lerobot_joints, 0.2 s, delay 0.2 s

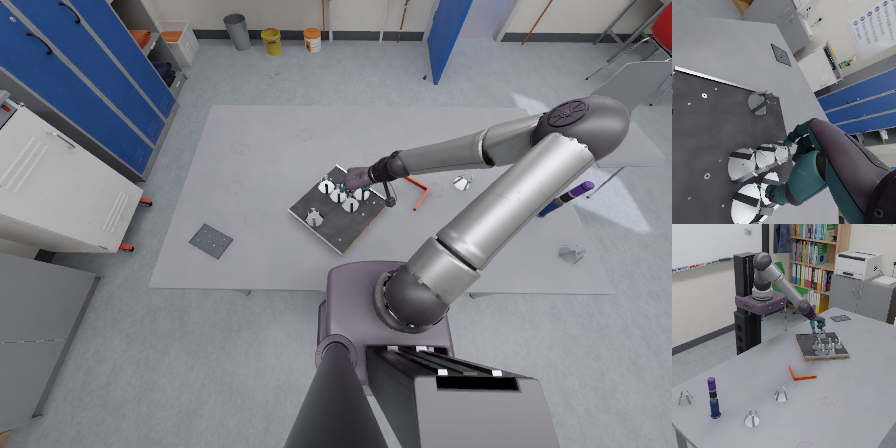R joints 44 55 48 117 13 16 -126, 463 98 141, 30 4 -95, -8 100 2, 43, tips 15 7 125, 15 86 125, 7 43 74, -10 40 65, -21 39 59. Torso joints 746. Base. Camera 2 157 849, 41 0 -91, 1 -100 0
{"j1.pos": 44.0, "j2.pos": 55.3, "j3.pos": 48.3, "j4.pos": 116.6, "j5.pos": 13.5, "j6.pos": 16.2, "j7.pos": -126.2, "grip.pos": 45, "thumb_x.pos": 14.7, "thumb_y.pos": 6.7, "thumb_z.pos": 124.8, "index_x.pos": 14.8, "index_y.pos": 86.5, "index_z.pos": 125.4, "middle_x.pos": 6.6, "middle_y.pos": 43.5, "middle_z.pos": 74.2, "ring_x.pos": -10.1, "ring_y.pos": 39.9, "ring_z.pos": 65.5, "little_x.pos": -21.4, "little_y.pos": 39.3, "little_z.pos": 59.3, "t1.pos": 746.2, "forward.pos": 0.0, "left.pos": 0.0, "turn_left.pos": 0.0}

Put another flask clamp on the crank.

{"j1.pos": 44.2, "j2.pos": 55.3, "j3.pos": 48.3, "j4.pos": 116.5, "j5.pos": 13.4, "j6.pos": 16.4, "j7.pos": -126.3, "grip.pos": 45, "thumb_x.pos": 14.6, "thumb_y.pos": 6.9, "thumb_z.pos": 124.8, "index_x.pos": 14.8, "index_y.pos": 86.5, "index_z.pos": 125.4, "middle_x.pos": 6.6, "middle_y.pos": 43.6, "middle_z.pos": 73.6, "ring_x.pos": -10.1, "ring_y.pos": 40.0, "ring_z.pos": 65.6, "little_x.pos": -20.9, "little_y.pos": 39.6, "little_z.pos": 58.4, "t1.pos": 746.2, "forward.pos": 1.1, "left.pos": -65.9, "turn_left.pos": 0.0}
